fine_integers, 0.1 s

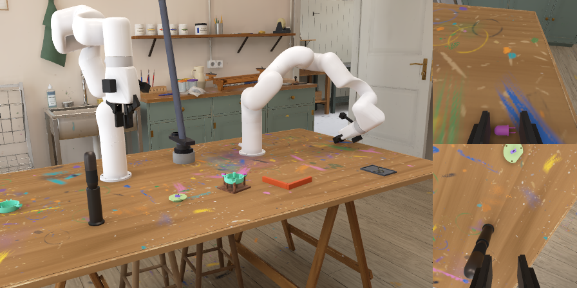R 490 -400 311, 0 0 -100, 90 45 0, 28. L 157 801 28, -84 -1 -55, -5 100 6, 32. Camera 1656 -730 516, -85 46 -24, 48 88 -3
48985,-39987,31098,-16538,-26709,66,2802,15695,80093,2758,889,-21458,-390,3176

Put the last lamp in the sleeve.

48984,-39989,31101,-16539,-26710,67,2802,15708,80092,2763,894,-21460,-382,2162
